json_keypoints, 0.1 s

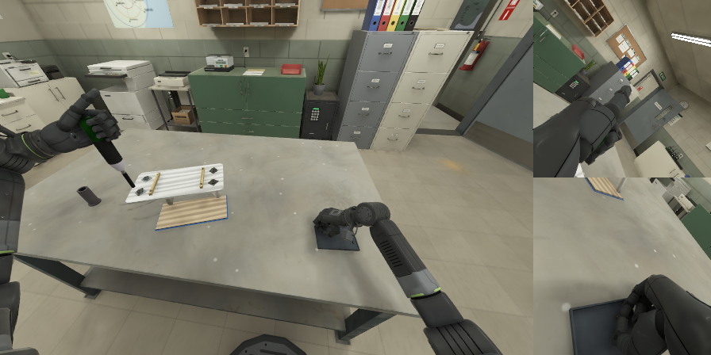R 513 -152 762, -2 3 -100, 61 79 1, 0, tips 18 40 106, 19 54 107, 7 44 69, -10 41 61, -21 40 56. L 453 424 1205, 5 -100 5, -99 -5 -12, 0, tips 65 -95 80, 21 -39 74, 5 -38 75, -11 -35 74, -29 -44 76. Base. Head 7 38. Camera 104 14 1377, 75 10 -65, 13 -99 -1
{"right": {"points": [516.1, -155.7, 881.6, 507.0, -160.1, 761.6, 519.3, -144.3, 761.8], "thumb": [18.3, 40.1, 105.7], "index": [19.0, 53.7, 106.8], "middle": [6.7, 43.7, 69.0], "ring": [-9.6, 40.7, 61.4], "little": [-21.0, 40.3, 55.6]}, "left": {"points": [447.9, 543.8, 1199.1, 443.5, 423.5, 1203.4, 463.3, 424.5, 1205.8], "thumb": [64.9, -95.2, 79.7], "index": [21.4, -39.0, 73.8], "middle": [4.6, -38.2, 75.3], "ring": [-11.4, -34.7, 73.8], "little": [-28.5, -43.6, 75.8]}, "base": [0.0, 0.0, 0.000], "head": [0.129, 0.659]}

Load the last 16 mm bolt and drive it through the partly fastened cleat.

{"right": {"points": [516.0, -155.8, 881.7, 506.8, -160.4, 761.7, 519.4, -144.2, 761.8], "thumb": [18.5, 40.4, 105.6], "index": [19.0, 52.7, 106.9], "middle": [6.7, 43.8, 69.2], "ring": [-9.6, 41.2, 61.0], "little": [-21.6, 40.3, 54.8]}, "left": {"points": [447.5, 543.6, 1200.8, 442.8, 423.3, 1204.0, 463.1, 424.3, 1206.6], "thumb": [64.0, -95.7, 79.8], "index": [21.4, -39.5, 69.3], "middle": [4.7, -39.5, 69.8], "ring": [-11.7, -35.7, 68.9], "little": [-28.6, -43.3, 74.1]}}
